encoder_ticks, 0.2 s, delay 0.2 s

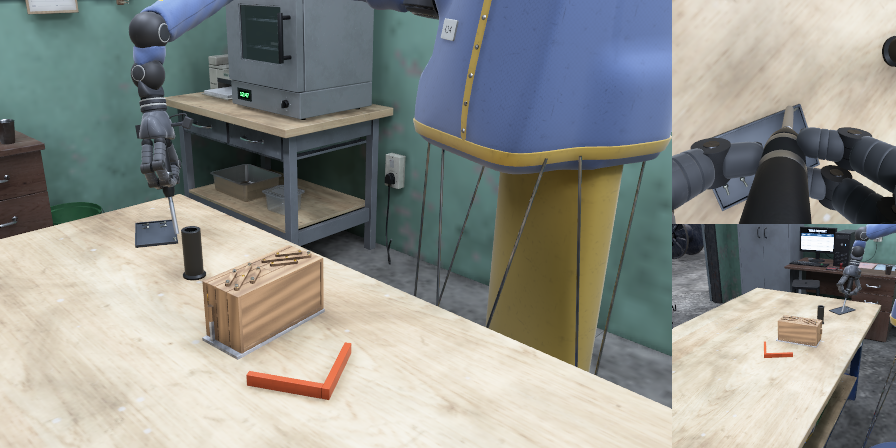R joints 102 61 -118 106 -59 14 75, 702 -372 119, -2 31 -95, 50 82 26, 16, tips 0 -24 159, 15 18 158, -15 11 160. Torso joints 717. Base. Camera 939 1100 593, -39 -85 -37, -91 41 0
3204,2739,702,3250,1372,2208,2903,16,0,-24,159,15,18,158,-15,11,160,717,0,0,2048

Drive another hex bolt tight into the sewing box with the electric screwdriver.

3166,2767,732,3207,1389,2283,3023,0,0,-12,154,15,2,147,-15,8,159,717,0,0,2048
